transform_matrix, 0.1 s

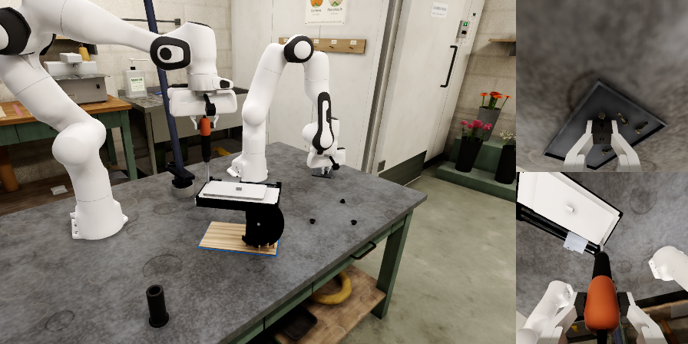R 323 -63 394, 1 0 -100, -34 -94 0, 34. L 272 665 16, 0 0 -100, -41 -91 0, 2. Camera 1133 -550 649, -69 60 -41, 65 76 2
right matrix: 0.939 -0.343 0.010 0.323 -0.343 -0.939 -0.004 -0.063 0.011 0.000 -1.000 0.394; gripper: 0.034
left matrix: 0.913 -0.408 0.000 0.272 -0.408 -0.913 -0.001 0.665 0.000 0.001 -1.000 0.016; gripper: 0.002

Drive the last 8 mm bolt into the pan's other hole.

right matrix: 0.939 -0.343 0.005 0.322 -0.343 -0.939 0.001 -0.064 0.005 -0.003 -1.000 0.394; gripper: 0.024
left matrix: 0.913 -0.409 0.000 0.272 -0.409 -0.913 -0.001 0.665 0.000 0.000 -1.000 0.016; gripper: 0.000
